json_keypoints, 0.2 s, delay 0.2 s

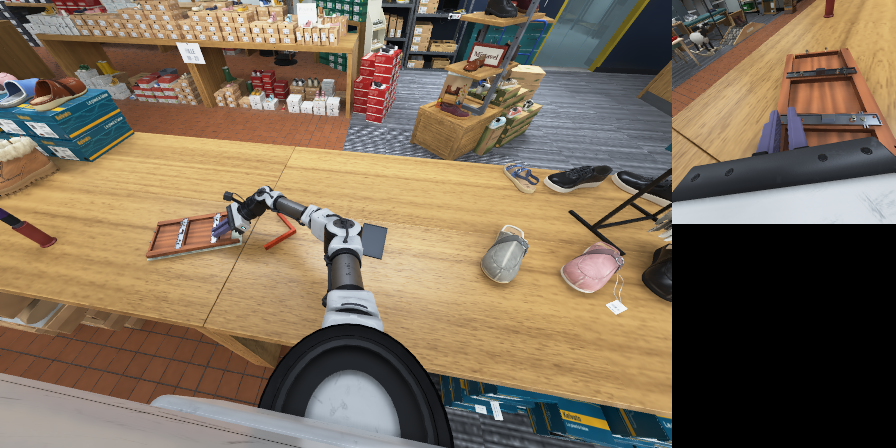R 664 507 64, -48 77 -41, 84 55 5, 11. Base. Head 9 50. Camera 246 12 691, 64 10 -77, 16 -99 0
{"arm": {"points": [721.4, 414.6, 113.8, 650.9, 498.9, 63.2, 677.0, 515.9, 64.9]}, "base": [0.0, 0.0, 0.000], "head": [0.156, 0.871]}

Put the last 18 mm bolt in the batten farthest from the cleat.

{"arm": {"points": [731.0, 326.6, 123.1, 660.4, 409.1, 69.7, 686.4, 426.3, 71.0]}, "base": [0.0, 0.2, 0.000]}
